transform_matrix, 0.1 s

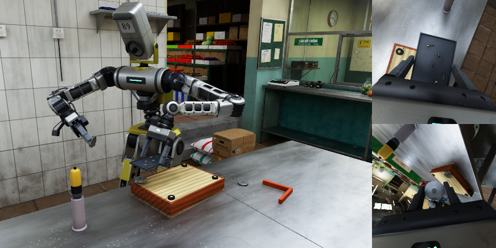R 480 46 219, 8 83 -56, -63 -39 -67, 47. L 405 296 173, 48 -11 -87, -23 -97 0, 96. Base. Camera 1302 909 587, -86 -45 -25, -47 88 2
right matrix: 0.769 -0.634 0.081 0.480 -0.407 -0.388 0.827 0.046 -0.493 -0.669 -0.557 0.219; gripper: 0.047
left matrix: 0.845 -0.230 0.483 0.405 -0.200 -0.973 -0.114 0.296 0.497 0.000 -0.868 0.173; gripper: 0.096
base: 0.000 0.000 0.000

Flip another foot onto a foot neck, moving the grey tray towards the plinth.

right matrix: 0.773 -0.631 0.074 0.479 -0.401 -0.394 0.827 0.053 -0.493 -0.669 -0.557 0.220; gripper: 0.037
left matrix: 0.845 -0.222 0.486 0.401 -0.192 -0.975 -0.110 0.301 0.498 0.000 -0.867 0.176; gripper: 0.086
base: 0.000 0.000 0.120
